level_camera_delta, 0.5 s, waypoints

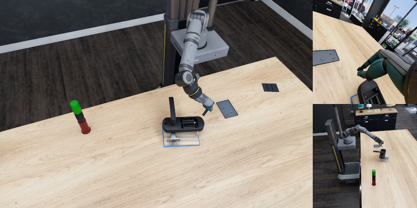R 254 898 681, 24 96 13, 74 -10 -66, 2, tips 13 27 105, 13 46 106, 5 37 56. Base. Camera 1789, 0 79 62, 100 0 0

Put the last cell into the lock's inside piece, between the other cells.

R439501458509564501498t501508499i501496498m500500500 B500499500
